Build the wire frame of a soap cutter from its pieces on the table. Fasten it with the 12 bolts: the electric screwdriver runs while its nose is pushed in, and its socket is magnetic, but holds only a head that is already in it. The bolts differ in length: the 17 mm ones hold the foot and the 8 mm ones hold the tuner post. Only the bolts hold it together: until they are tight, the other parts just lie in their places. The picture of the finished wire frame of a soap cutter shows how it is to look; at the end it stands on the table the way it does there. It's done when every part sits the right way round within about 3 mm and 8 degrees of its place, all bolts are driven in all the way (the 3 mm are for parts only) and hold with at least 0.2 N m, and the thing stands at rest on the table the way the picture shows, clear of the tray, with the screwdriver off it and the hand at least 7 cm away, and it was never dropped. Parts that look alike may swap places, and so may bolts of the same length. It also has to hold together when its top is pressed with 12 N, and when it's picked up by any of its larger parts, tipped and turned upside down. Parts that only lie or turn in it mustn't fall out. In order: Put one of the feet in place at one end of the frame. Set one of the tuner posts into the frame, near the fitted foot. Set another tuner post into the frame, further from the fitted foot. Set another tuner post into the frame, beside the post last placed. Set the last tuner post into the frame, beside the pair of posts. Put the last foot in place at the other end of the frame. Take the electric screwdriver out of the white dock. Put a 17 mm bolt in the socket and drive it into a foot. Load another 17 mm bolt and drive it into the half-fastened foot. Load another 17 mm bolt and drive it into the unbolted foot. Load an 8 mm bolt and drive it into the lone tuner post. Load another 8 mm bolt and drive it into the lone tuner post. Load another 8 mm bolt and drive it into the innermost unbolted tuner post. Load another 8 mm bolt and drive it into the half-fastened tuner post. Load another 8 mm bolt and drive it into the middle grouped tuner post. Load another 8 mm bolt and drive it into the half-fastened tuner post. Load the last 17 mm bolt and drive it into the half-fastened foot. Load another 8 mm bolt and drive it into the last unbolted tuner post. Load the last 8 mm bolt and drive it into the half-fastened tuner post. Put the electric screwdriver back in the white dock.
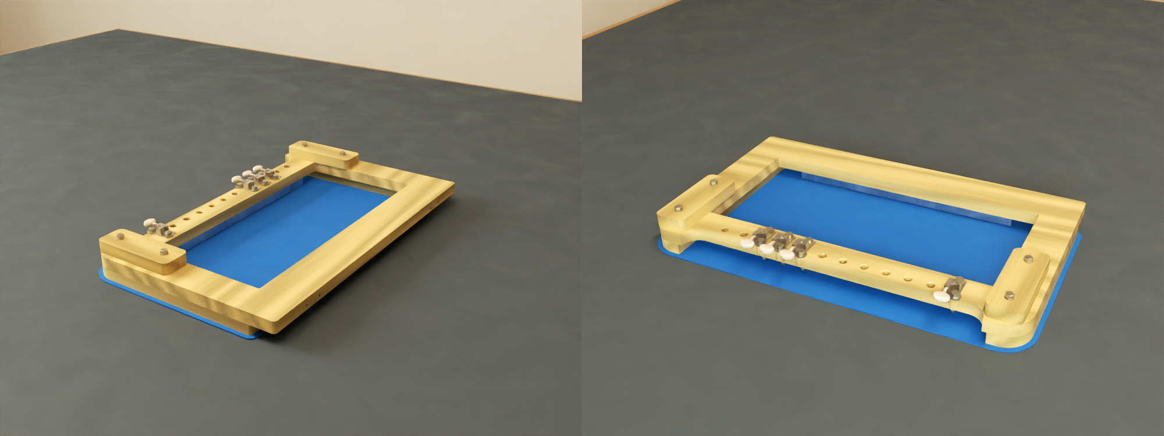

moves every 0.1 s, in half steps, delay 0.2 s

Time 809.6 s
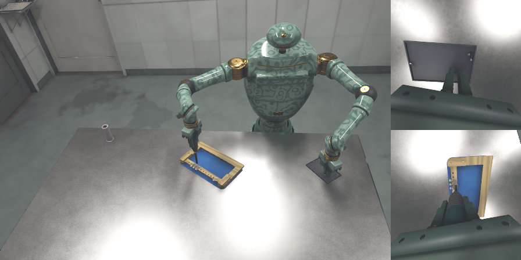C541 R467772531499600501552500586036e461734602 L630815505501600501533500406011e675732553

L500490498500544500500
L499492496500550500503
L501494496500552500500
L501494496500552500495
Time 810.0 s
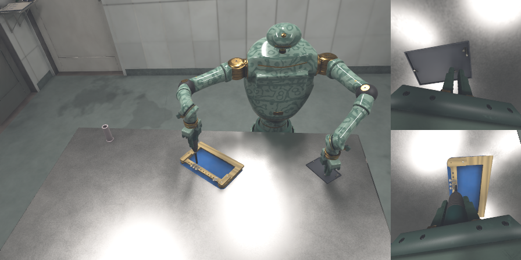C541 R467772531499600501552500586036e461734602 L629813505501600501508500400011e675730553

L501492496500554500500
L500492498500554500500
L500492498500552500500
L501492496500552500500
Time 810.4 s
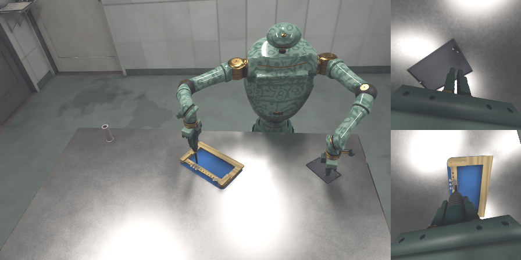C541 R467772531499600501552500586036e461734602 L629812504501600501468501405007e674730553

L501492496500554500500
L501494496500554502500
L500494498500550502500
L498494498500548500500
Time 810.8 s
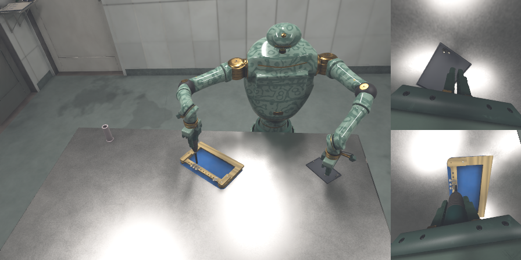C541 R467772531499600501552500586036e461734602 L629811503501600501434501425007e674728553

L498494498500542500500
R500496502 L500496498500534500500
L502496498498522500500
L502496500498512500500
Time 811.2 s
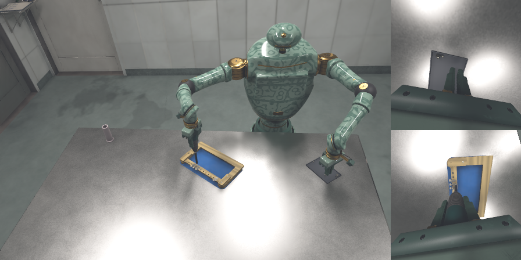C541 R467772531499600501552500586036e461734602 L629810502501600501412501453007e673728553

L502498502500506500500
hold
hold
hold
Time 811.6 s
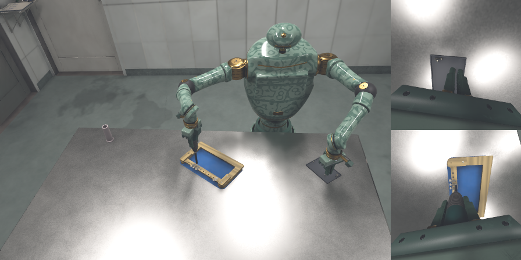C541 R467772531499600501552500586036e461734602 L629809502501600500407501464007e673727553

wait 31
L500502500500498500500
L500508502500496500500
L499516504500496500500
L501520504500494500500
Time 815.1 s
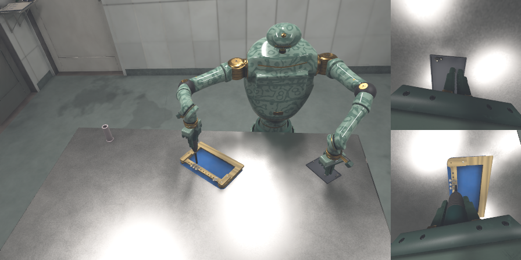C541 R467772531499600501552500586036e461734602 L629810502501600500407501463007e673728553

L501522504500494500500
L501522504498496500500
L501520504498496500500
L502514502500498500500
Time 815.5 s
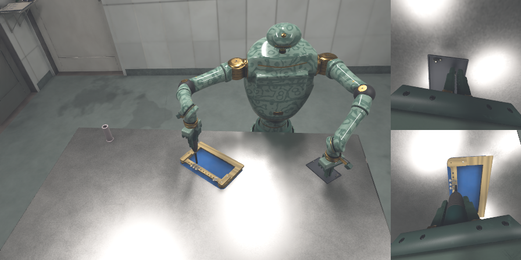C541 R467772531499600501552500586036e461734602 L629814502501600500409501460007e672730552

L500508502
L500504502
L500502502
hold
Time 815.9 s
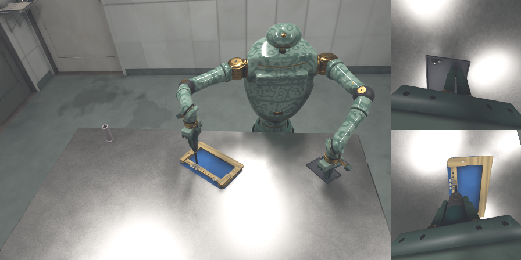C541 R467772531499600501552500586036e461734602 L629817503501600500409501459007e672732552

hold
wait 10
L500502500500500500497
hold
hold
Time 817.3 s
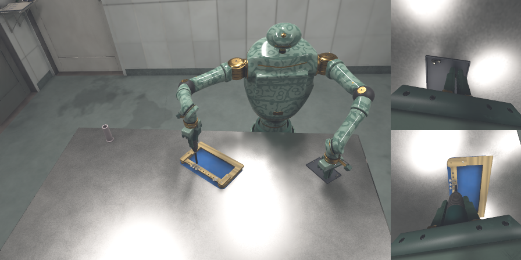C541 R467772531499600501552500586036e461734602 L629817503501600500409501459005e672733552

hold
L500502502500500500497
hold
hold
L500502502500500500504
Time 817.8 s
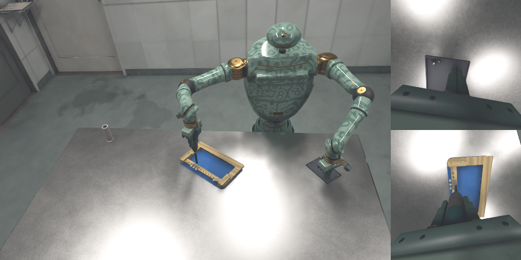C541 R467772531499600501552500586036e461734602 L629818502501600500409501459002e672733552

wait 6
R500494500 L500498502
R500490500 L500494502
R502484502 L500488500
R503480505 L498480502
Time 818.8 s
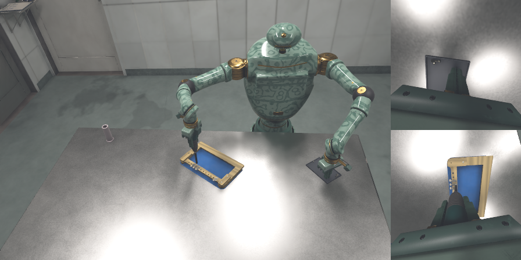C541 R467772531499600501552500586036e461733602 L629817503501600500409501459002e672733552

R507476505 L493472505500498502500
R513472504499500496500 L484468509501494504500
R531474509498500489500 L470470521507488507500
R552476515496502485500 L456472533508482512500
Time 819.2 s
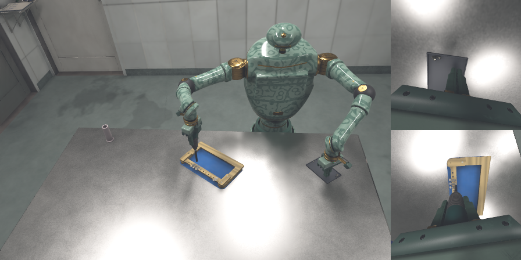C541 R468768531499600500552500586036e461732602 L628813503500600500410500457002e672730552

R573480523495502479500 L438474544512476514500
R593484528495502471500 L426478552515472517500
R604488530496504467500 L418480555517470517500
R610490531496504465500 L413480556519468517500e486504498
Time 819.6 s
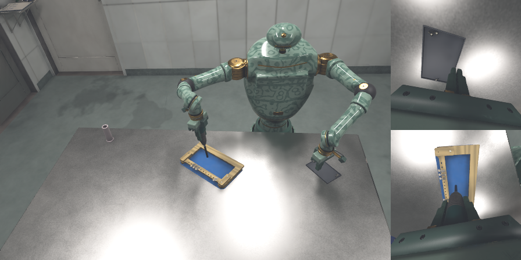C541 R480764535513599497552496585036e460732603 L617807510491599507417496444002e673728553

R612488533494504462500 L413480556521468518500
R614486534494504462500 L415478559521470518500
R614488532494504464500 L417478561522470516500
R612488531496502465500 L417478561524470516500
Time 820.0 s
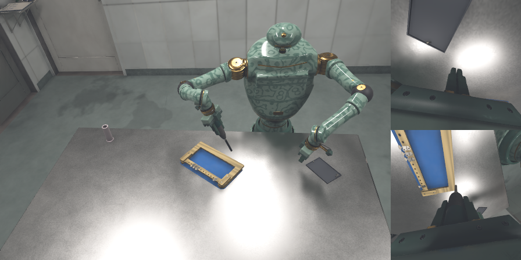C541 R504762542538592493552485584036e459739607 L598803522476596517433496425002e669729552

R601490527497502467500 L417478561526470515500
R585494523496502473500 L417476557526472515500
R566500515497502479500 L424478552522476512500
R549506508498500486500 L436482544521478510500
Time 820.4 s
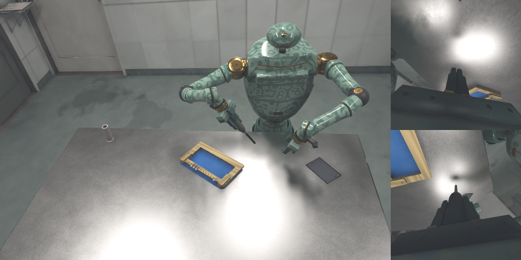C541 R527761548558581489550476583036e460747608 L580799535461589526452505413002e666733551

R532508503 L450486534517484507500
R518508501 L466490523511490506500
L482494513
R502500502 L493496505502498502500
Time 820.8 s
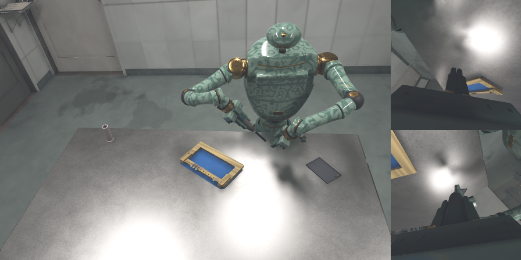C541 R536762549564576488548472583036e461753607 L567795543452582532464515408002e661737550

hold
R502498502
hold
hold
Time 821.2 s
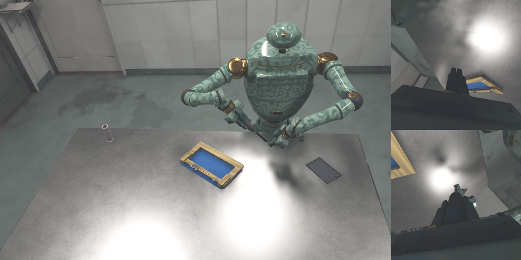C541 R537763549564576488548472583036e462753607 L565795544450581532465516408002e660738550

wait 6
L500500502
hold
hold
hold
hold
hold
R502500500
R508504499
R510504500
R508502501 L502496500
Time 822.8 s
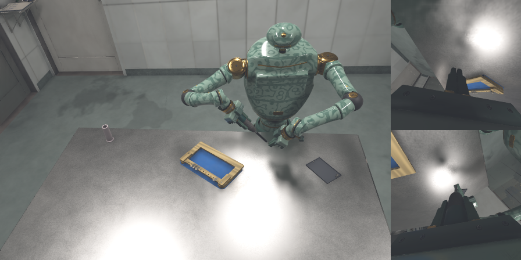C541 R537764549564576488548472583036e462754606 L565795544450581532465516408002e660738550

R506502503
hold
R502500500
hold
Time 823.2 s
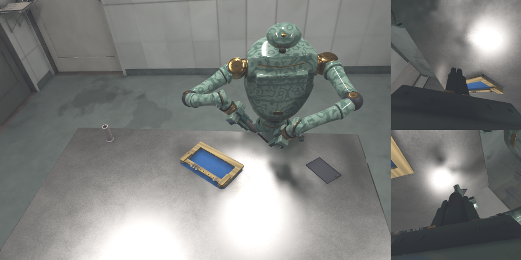C541 R539765549564576488548472583036e462755606 L565795544450581532465516408002e660738550

R502498500
R502498502
R502500502
hold
hold
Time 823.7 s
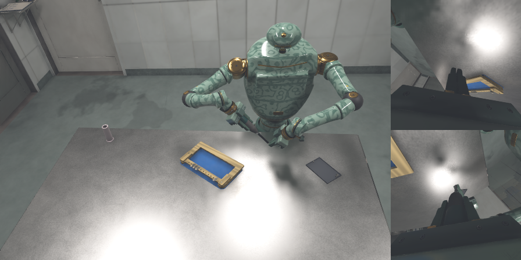C541 R539765549564576488548473583036e463755606 L565795544451581532465516408002e660738550

hold
R502496502
hold
hold
hold
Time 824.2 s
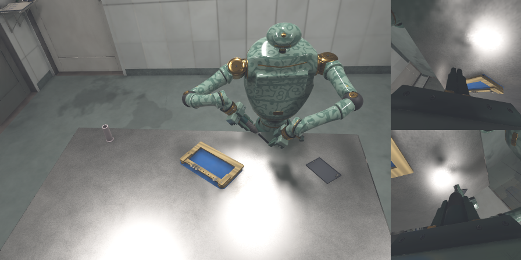C541 R539765549564576488548473583036e463755606 L565795544450581532465516408002e660738550

hold
hold
R500498502
hold
R502500502
hold
R504500503 L500498502
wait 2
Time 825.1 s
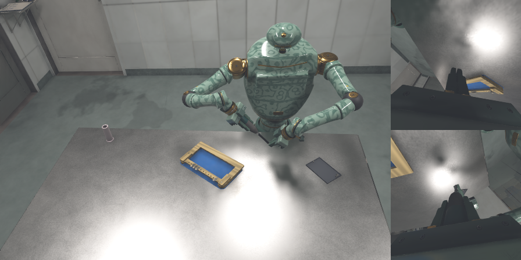C541 R539766549564576488548473583036e463755606 L565795544451581532465516408002e660738550

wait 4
Re498494502
hold
hold
hold
